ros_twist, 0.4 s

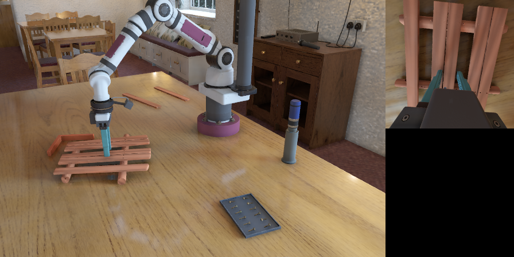R 459 44 42, 2 0 -100, -36 -93 0, 37. Camera 664 1038 550, -43 -81 -41, -88 47 -1

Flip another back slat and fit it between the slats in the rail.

twist: {linear: {x: -0.025, y: -0.035, z: 0.055}, angular: {x: 0.00, y: 0.00, z: 0.04}}
gripper: {position: 0.075}
